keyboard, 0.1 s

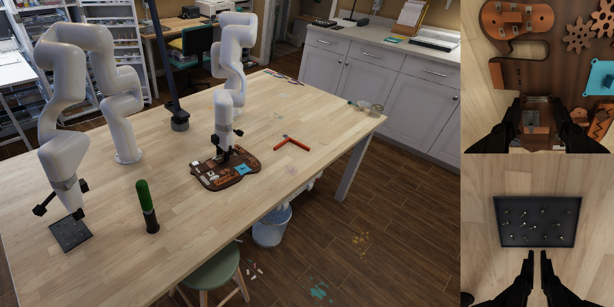R -519 759 589, -4 100 -5, -73 0 68, 10. L -15 777 950, -1 100 0, 58 0 -81, 50. Camera 826, 2 63 78, 100 -2 0

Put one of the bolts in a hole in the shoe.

L> a1 f3 s1 x11
